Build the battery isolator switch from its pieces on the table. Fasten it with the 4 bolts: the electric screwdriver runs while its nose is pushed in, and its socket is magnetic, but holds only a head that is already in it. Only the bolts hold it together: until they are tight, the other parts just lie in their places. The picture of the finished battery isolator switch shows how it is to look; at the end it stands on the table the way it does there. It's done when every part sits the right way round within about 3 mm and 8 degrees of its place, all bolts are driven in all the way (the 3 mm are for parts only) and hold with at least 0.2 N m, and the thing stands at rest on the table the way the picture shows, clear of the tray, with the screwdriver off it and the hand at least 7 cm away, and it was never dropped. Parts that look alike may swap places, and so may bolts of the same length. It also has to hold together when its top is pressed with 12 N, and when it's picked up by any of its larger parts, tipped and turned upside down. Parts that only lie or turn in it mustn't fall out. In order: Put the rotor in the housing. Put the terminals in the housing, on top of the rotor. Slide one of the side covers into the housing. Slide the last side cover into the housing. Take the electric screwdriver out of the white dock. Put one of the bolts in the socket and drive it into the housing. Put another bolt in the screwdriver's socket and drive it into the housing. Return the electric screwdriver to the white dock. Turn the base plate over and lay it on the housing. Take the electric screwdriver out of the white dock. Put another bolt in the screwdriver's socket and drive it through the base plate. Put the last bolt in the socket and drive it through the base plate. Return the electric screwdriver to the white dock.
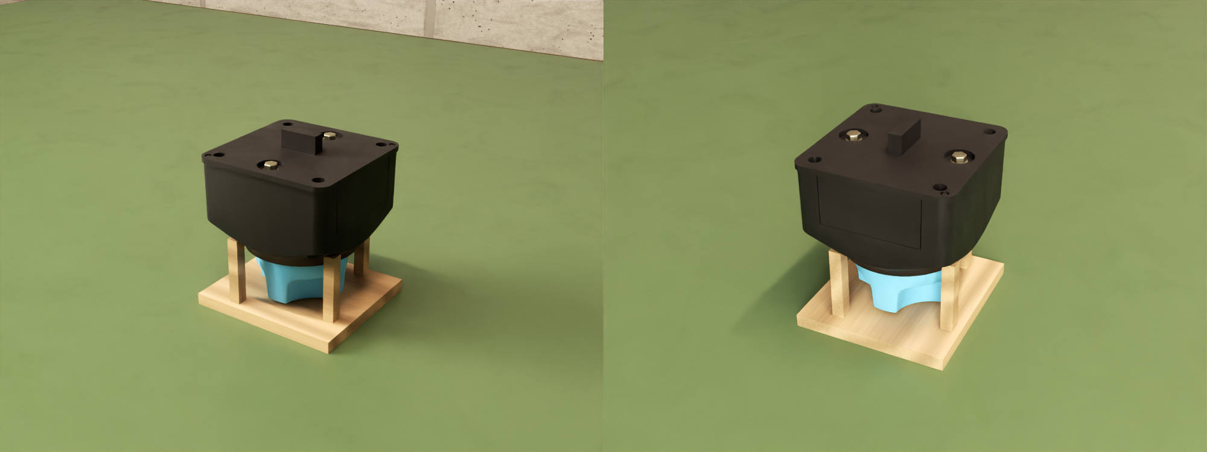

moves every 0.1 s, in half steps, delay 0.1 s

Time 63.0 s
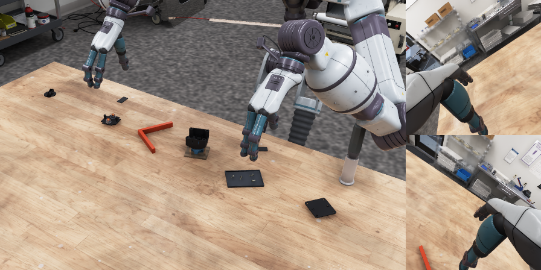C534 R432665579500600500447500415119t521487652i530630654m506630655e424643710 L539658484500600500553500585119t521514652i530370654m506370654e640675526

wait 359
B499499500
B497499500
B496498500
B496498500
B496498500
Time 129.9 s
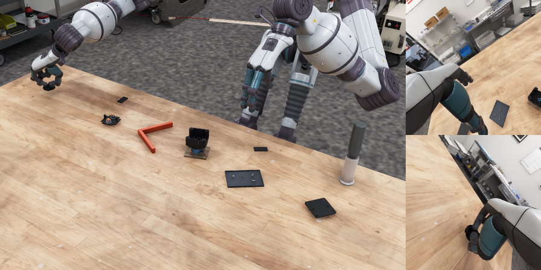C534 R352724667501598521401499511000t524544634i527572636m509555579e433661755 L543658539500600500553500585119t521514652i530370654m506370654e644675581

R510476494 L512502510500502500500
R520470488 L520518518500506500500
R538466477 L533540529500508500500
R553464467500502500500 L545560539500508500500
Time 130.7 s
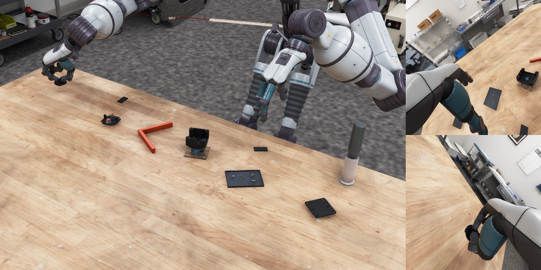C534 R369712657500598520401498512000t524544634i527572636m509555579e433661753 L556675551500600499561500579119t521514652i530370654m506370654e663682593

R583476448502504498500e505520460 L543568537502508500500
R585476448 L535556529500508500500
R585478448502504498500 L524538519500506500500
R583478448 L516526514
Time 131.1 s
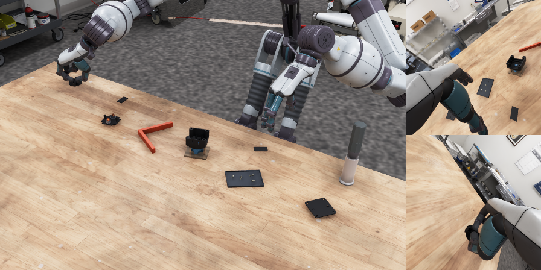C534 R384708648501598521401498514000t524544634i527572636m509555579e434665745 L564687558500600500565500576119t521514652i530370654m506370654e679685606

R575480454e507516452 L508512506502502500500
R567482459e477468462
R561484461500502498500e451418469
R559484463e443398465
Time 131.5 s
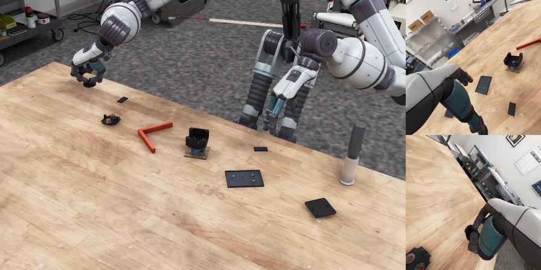C534 R402703637501598521401497515000t524544634i527572636m509555579e434667737 L566690560500600500567500574119t521514652i530370654m506370654e683685609

R559482463500504498500e451402457
R563484461i501493496e461410449 L500502500
R563480457e469416441
R565478455500502498500e477420434
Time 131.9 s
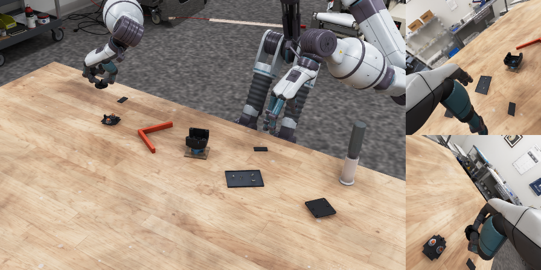C534 R414700629501598521401497517000t524544634i527572636m509555579e424647728 L566690560500600500567500574119t521514652i530370654m506370654e683685609

R571478454e482422428
R577474452500504498500e488420422
R581476452e496426414
R583476448e502432410
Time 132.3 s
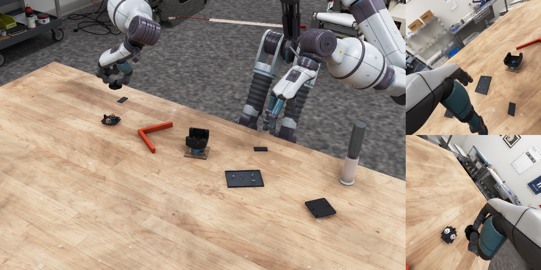C534 R429695620501598521402497519000t524544634i527572636m509555579e420631714 L566690560500600500567500574119t521514652i530370654m506370654e683685609

R583478446500502498500e510440410
R583482446500504498500e518444408
R583488444500504498500e524438401
R585502446502504498500e532436397
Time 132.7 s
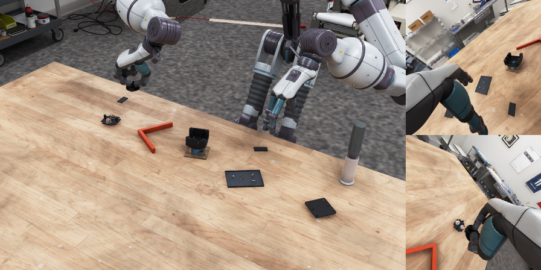C534 R446691609502598520402497520000t524544634i527572636m509555579e422619695 L566690560500600500567500574119t521514652i530370654m506370654e683685609

R585510448502504498500e538436397
R587512448500504498500e546434397
R587520452500504498500e556436397
R585514450500504500500e564438401
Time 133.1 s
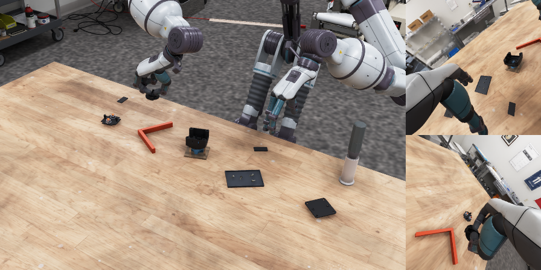C534 R464694599503598521403498523000t524544634i527572636m509555579e430606674 L566691560500600501567499574119t521514652i530370654m506370654e683685609

R583516450500504500500e570448404
R583524452500504498500e568472413
R583522450500504498500
R581518448500504498500e561518433
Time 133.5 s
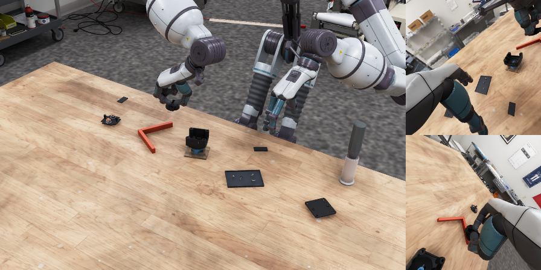C534 R482698589503598521403498526000t524544634i527571636m509555579e444596654 L566691560500600500567500574119t521514652i530370654m506370654e683685609

R575522454500504500500
R565524461498504500500
R549528473
R532526481
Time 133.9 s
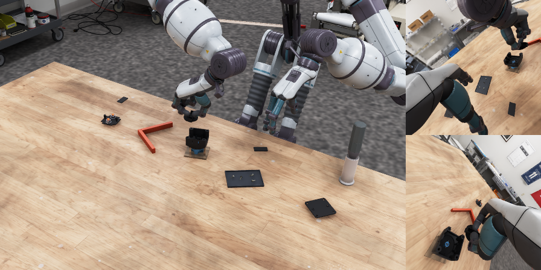C534 R497703580504598521404498529000t524544634i527571636m509555579e456601641 L566690560500600500567500574119t521514652i530370654m506370654e683685609

R514522490
R504514494
R500506498
hold
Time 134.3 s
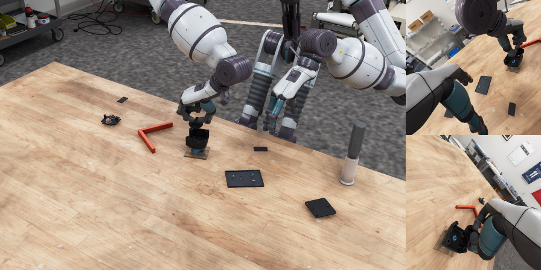C534 R499707578504598521404498529000t524544634i527571636m509555579e460605638 L566690560500600500567500574119t521514652i530370654m506370654e683685609

hold
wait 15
Rt501508496
Ri501493497
hold
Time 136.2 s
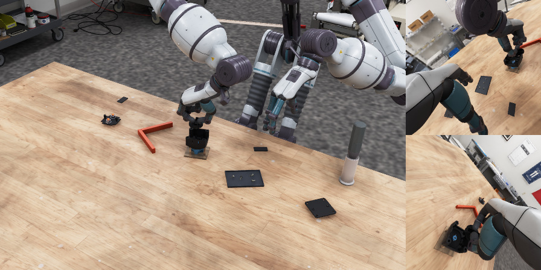C534 R500707578504598520404498529000t524544634i527571636m509555579e460605638 L566690560500600500567500574119t521514652i530370654m506370654e683685609

hold
hold
Rt502508496
hold
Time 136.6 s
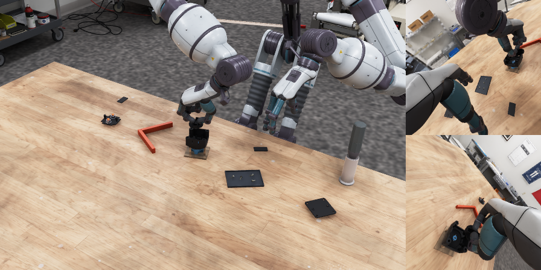C534 R500707578504598520404498529000t524544634i527572636m509555579e460605638 L566690560500600500567500574119t521514652i530370654m506370654e683685609

hold
hold
hold
hold
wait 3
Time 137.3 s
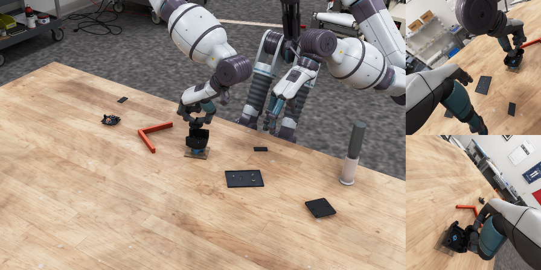C534 R500707578504598520404498529000t524544634i527572636m509555579e460605638 L566690560500600500567500574119t521514652i530370654m506370654e683685609

hold
hold
hold
Rt501508496
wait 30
R500502498500502500500
R502506494498502500500e504498498
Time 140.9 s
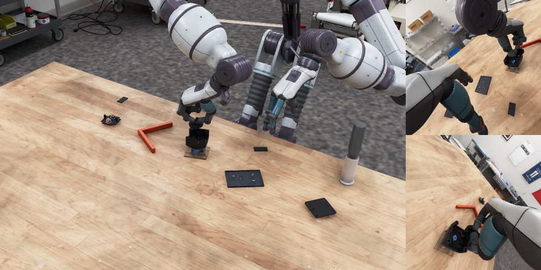C534 R500707578504598520404498529000t524544634i527572636m509555579e460605638 L566690560500600500567500574119t521514652i530370654m506370654e683685609

R504512488494502498500
R504516482488500496500
R504524480488500496500
R502526484490500498500
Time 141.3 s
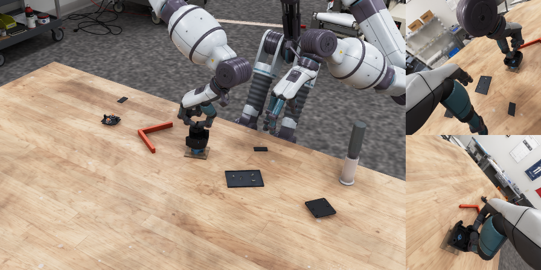C534 R500710575506599515405501530000t524544634i527572636m509555579e460606638 L566690560500600500567500574119t521514652i530370654m506370654e683685609

R502526488494502498500
R502524494
R502522498498500500500
R500518500
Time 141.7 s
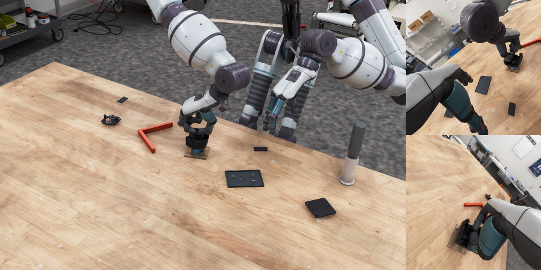C534 R501714572507599512405503531000t524544634i527572636m509555579e461610638 L566690560500600500567500574119t521514652i530370654m506370654e683685609

R498510500
hold
R500500500
Ri501493496
hold
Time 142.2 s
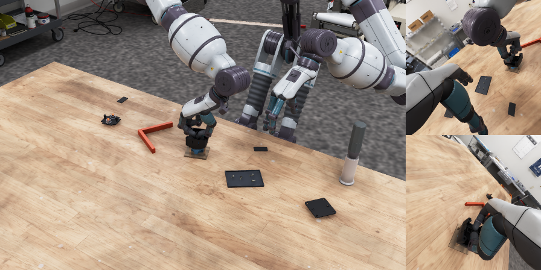C534 R500717572507599511405503530000t524544634i527572636m509555579e461611637 L566690560500600500567500574119t521514652i530370654m506370654e683685609

hold
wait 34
Rt501507496
hold
hold
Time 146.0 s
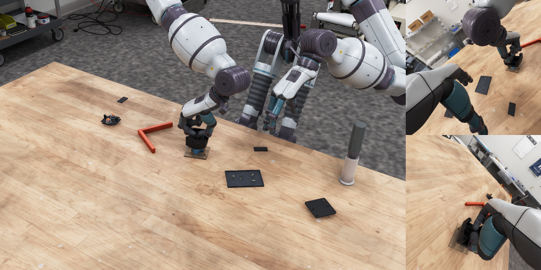C534 R501717572507599511405503530000t524544634i527572636m509555579e461611637 L566690560500600500567500574119t521514652i530370654m506370654e683685609

hold
hold
R500502500502498502500
R502504498502496506500e514494488
R502506500
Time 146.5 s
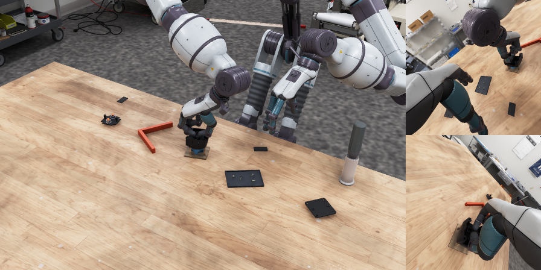C534 R501717572506599512404502530000t524544633i527572636m509555579e461611637 L566690560500600500567500574119t521514652i530370654m506370654e683685609

R500504500
R498504500502500500500
hold
R502502500
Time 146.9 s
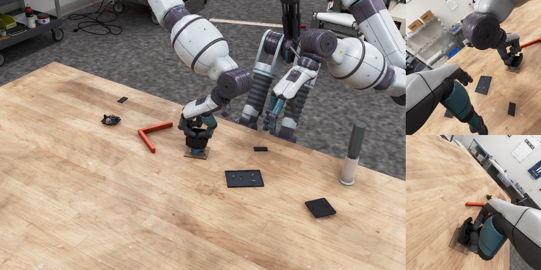C534 R501718572504599513404500529000t524544633i527572636m509555579e463611636 L566690560500600500567500574119t521514652i530370654m506370654e683685609

hold
hold
R502502502
R500502502
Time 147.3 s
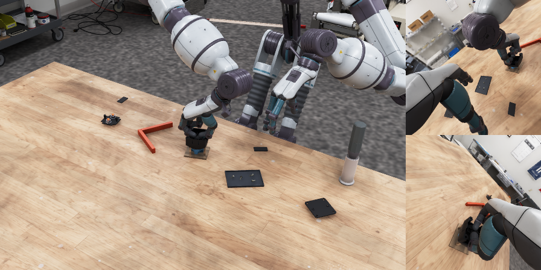C534 R501718572504599513404500529000t524544633i527571636m509555579e463611636 L566690560500600500567500574119t521514652i530370654m506370654e683685609

hold
Rt501507497
R498502500
R500504500
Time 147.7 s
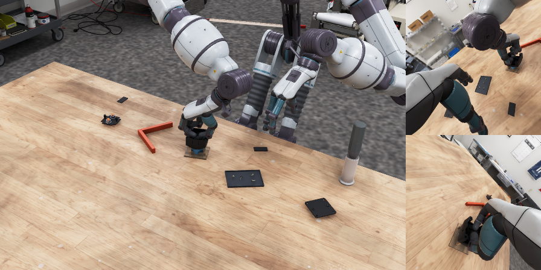C534 R501718572504599513404500529000t524544633i527571636m509555579e463611636 L566690560500600500567500574119t521514652i530370654m506370654e683685609

hold
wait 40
Ri502493496
hold
hold
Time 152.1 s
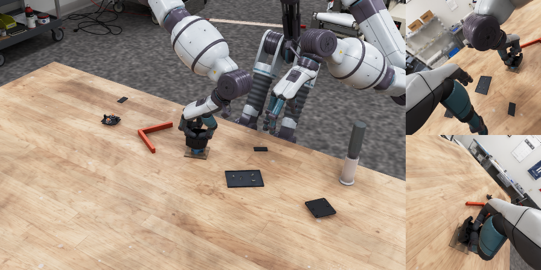C534 R501719572504599513404500529000t524544633i527571636m509555579e463612636 L566690560500600500567500574119t521514652i530370654m506370654e683685609

R500502500t500507497
R500506498500498500500
R500510498502498500500
R500510500502498500500
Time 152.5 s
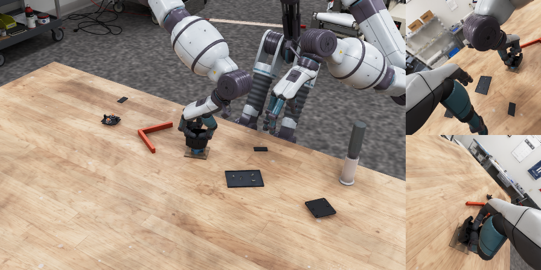C534 R501719572504599513404500529000t525544633i528571636m509555579e463612636 L566690560500600500567500574119t521514652i530370654m506370654e683685609

R500508500
R500506500
R500504500
hold
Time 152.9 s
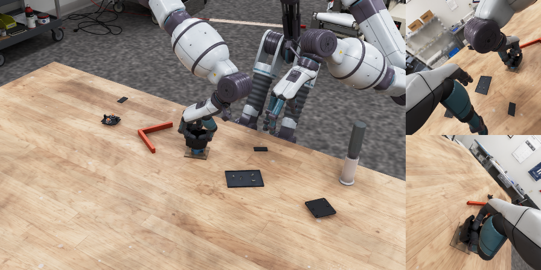C534 R501721572504599514404500527000t524544634i528571636m509555579e464613635 L566690560500600500567500574119t521514652i530370654m506370654e683685609

R500502498
hold
R500502500
hold
R500504502t501507497
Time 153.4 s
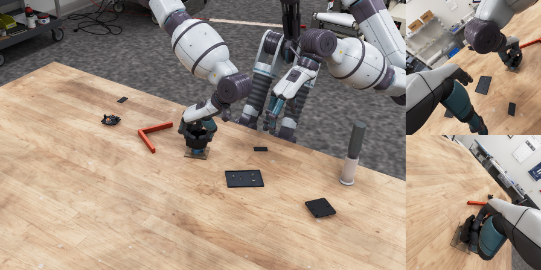C534 R501721572504599514404500527000t524544634i528571636m509555578e464613635 L566690560500600500567500574119t521514652i530370654m506370654e683685609

hold
hold
R500504500
hold
R500504500
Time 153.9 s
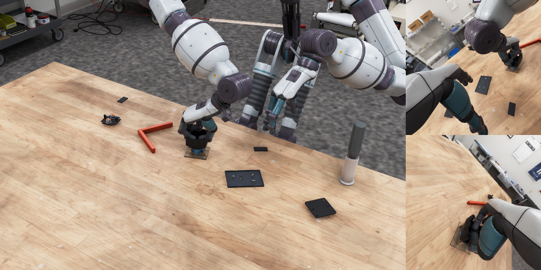C534 R501721572504599514404500527000t524544634i528571636m509555578e464613635 L566690560500600500567500574119t521514652i530370654m506370654e683685609

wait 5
Rt501505498i500495498
Rt500501499i500499499
R500502500t500499500i500501500
hold
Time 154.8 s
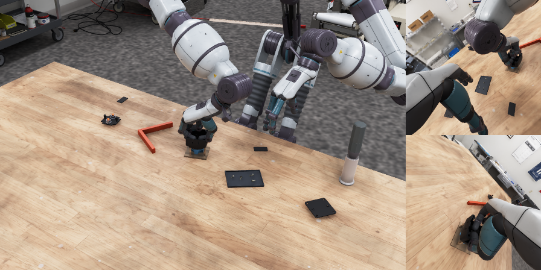C534 R501721572504599514404500527000t524544634i527571636m509555578e464613635 L566690560500600500567500574119t521514652i530370654m506370654e683685609

Rt500499500i500502500
Rt500498500i500502500m500500502
Ri500503500m500500503
Rt500499500
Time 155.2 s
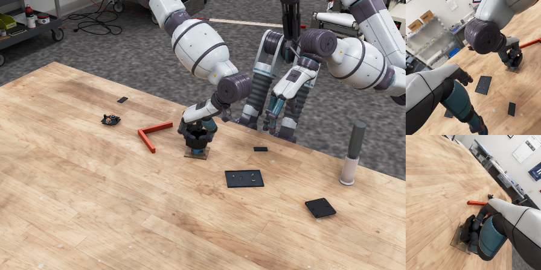C534 R501721572504599514404500527001t524543634i528572635m509555578e464613635 L566690560500600500567500574119t521514652i530370654m506370654e683685609

Rt500499500i499503500m500499503
R500496500t500499500i499503500
R500490500i499503500
R500476502t500499500i500501500
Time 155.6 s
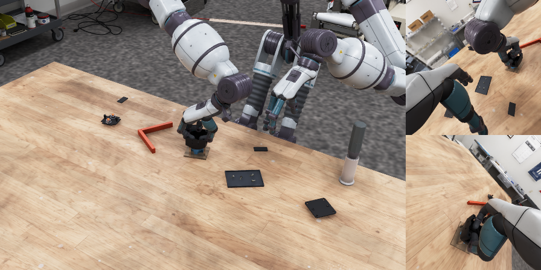C534 R501721572504599514404500527004t524541633i527576635m509554582e464613635 L566690560500600500567500574119t521514652i530370654m506370654e683685609

R500464506i500499500m500500503e492474504
R502458510m500500506
R504456516m500500507
R507458524m500500506
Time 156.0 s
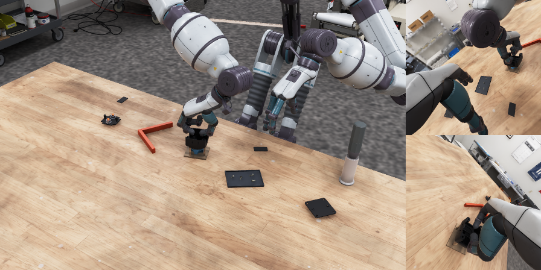C534 R501716573504599514404500527005t524540633i527577635m509554584e462609636 L566690560500600500567500574119t521514652i530370654m506370654e683685609

R507458524m500500504
R506470520m500500503e490476506
R504482512
hold
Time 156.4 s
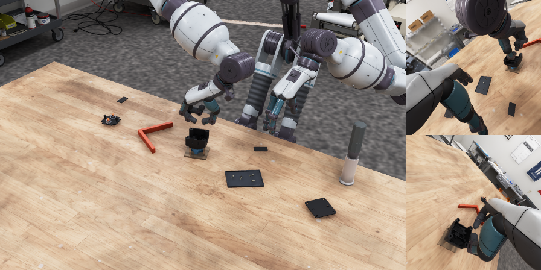C534 R502707577504599513404500527005t524540633i527576635m509554591e459604639 L566690560500600500567500574119t521514652i530370654m506370654e683685609

R500496500
hold
hold
hold
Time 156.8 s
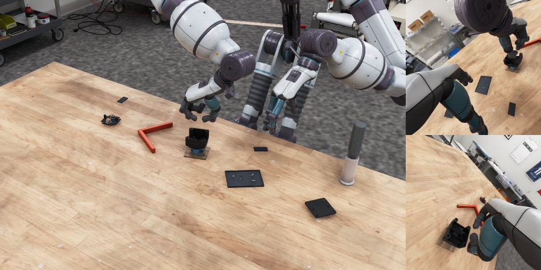C534 R503706578504599514404500527005t524540633i527576635m509554593e459603639 L566690560500600500567500574119t521514652i530370654m506370654e683685609

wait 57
R500496500t500497500i499503500
R500490500t500493500i499507500
R492480502500496500500t500490501i498510500
R482470508500492500500t500489501i498511500
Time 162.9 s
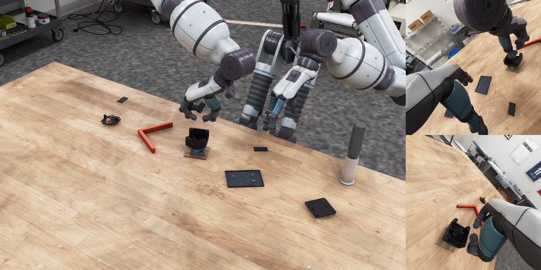C534 R503705578504599514404500527009t524538633i526579635m509554593e459602639 L566690560500600500567500574119t521514652i530370654m506370654e683685609

R466458517500484498500t500489502i498511501
R451446527498476498500t497489506i498510506e451446551
R435440535496470498500
R425438540496464498500t498496504
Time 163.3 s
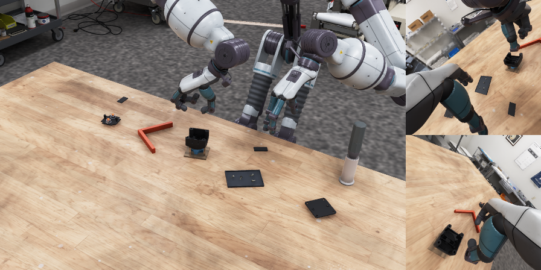C534 R496697581503599514401501517029t524524636i524593638m509554593e452595645 L566690560500600501567500574119t521514652i530370654m506370654e683685609

R419444542498462498500i500501501e430442596
R417442542496462498500
R419442542496462498500
R423444542498462498500t502500500e442456617
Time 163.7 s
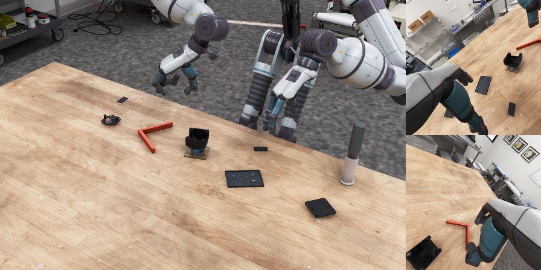C534 R480684590501599511401502490035t522520640i523596642m509554593e438583665 L566690560500600500567500574119t521514652i530370654m506370654e683685609

R425448540498464498500 Le500502498
R423454538496464498500e453472625
R421484542496464496500 Le498510496
R419490534494462498500e463498625
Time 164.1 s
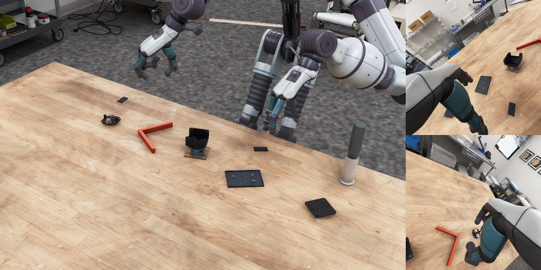C534 R464675598500599510407503464035t524520640i523596642m509554593e426577689 L566692560500600501567499574119t521514652i530370654m506370654e684685610

R425546544498464496500 Le498514496
R425548534494464498500e470548613
R427576542498466498500e472576611 Le498506498
R427568538496468498500
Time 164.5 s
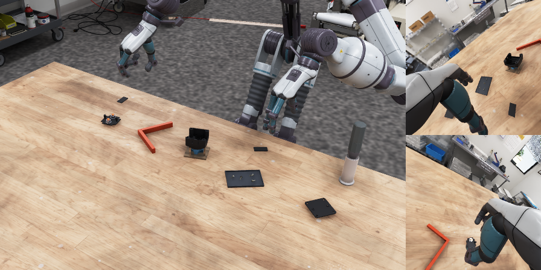C534 R448678605499600507420503440035t524520640i523596642m509554593e419582713 L566690560500600501567500574119t521514652i530370654m506370654e683685609

R429576542496468496500e486568600
R427568538494466496500 Le500498498
R427578540496466496500e500554588
R427568538494464498500 Le502488504
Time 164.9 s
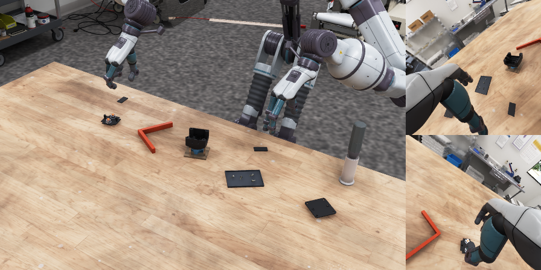C534 R435690612498600504434502425035t524520640i523596642m509554593e416594733 L566691560500600500567500574119t521514652i530370654m506370654e683686609

R433590543496468498500e503556568
R439584535496472498500
R451566525496478498500
R466558519498486498500
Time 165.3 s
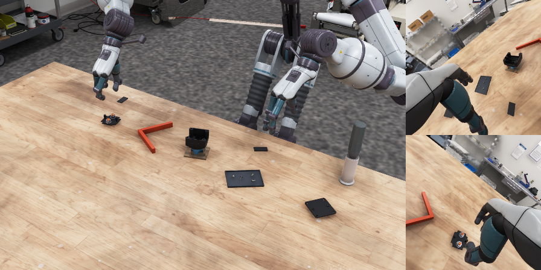C534 R419707620498600501457501410035t524520640i523596642m509554593e417602746 L566690560500600500567500574119t521514652i530370654m506370654e683685609

R482544510498492498500
R492528502
R498518500
hold
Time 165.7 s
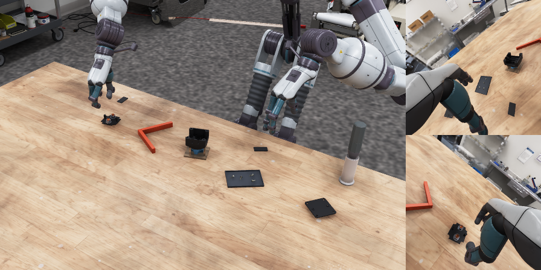C534 R414716622499600500464500407035t524520640i523596642m509554593e417605747 L566690560500600500567500574119t521514652i530370654m506370654e683685609

hold
hold
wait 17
R502502498
R504508496
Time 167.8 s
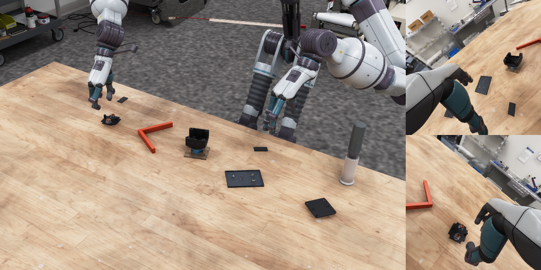C534 R414717622499600500463500407035t524520640i523596642m509554593e417606746 L566690560500600500567500574119t521514652i530370654m506370654e683685609

R510518492
R518528486
R524534481
R524536481
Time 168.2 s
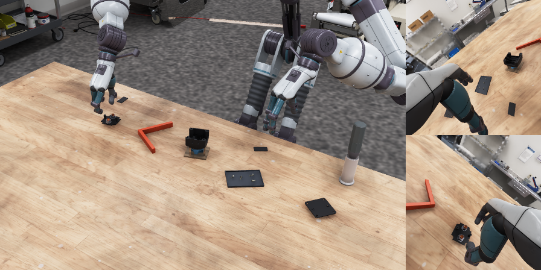C534 R417721620500600500464500407035t524520640i523596642m509554593e416607744 L566690560500600500567500574119t521514652i530370654m506370654e683685609

R516532486
R508526492500500498500
R502522500
R500518500
